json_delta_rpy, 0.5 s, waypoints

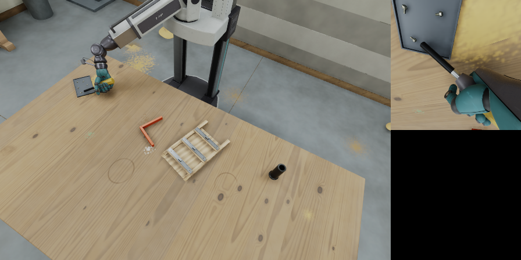R 666 -172 52, 85 51 -10, -18 11 -98, 0, tips 36 64 102, 19 31 74, 6 29 74, -8 26 68, -20 27 69. Base. Camera 1121 610 943, -50 -21 -84, -49 87 7

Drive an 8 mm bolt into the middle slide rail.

{"arm": {"position": {"x": 10.0, "y": -2.9, "z": -2.9}, "rotation": {"roll": -0.6, "pitch": -0.2, "yaw": -0.9}, "thumb": {"thumb_x": -1.7, "thumb_y": 1.4, "thumb_z": -0.5}, "index": {"index_x": 1.3, "index_y": -1.7, "index_z": -9.0}, "middle": {"middle_x": 0.1, "middle_y": 0.0, "middle_z": -0.8}, "ring": {"ring_x": 1.0, "ring_y": 3.0, "ring_z": -14.0}, "little": {"little_x": 3.4, "little_y": -0.3, "little_z": -18.0}}, "base": {"forward": 0.0, "left": -0.1, "turn_left": 0.0}}
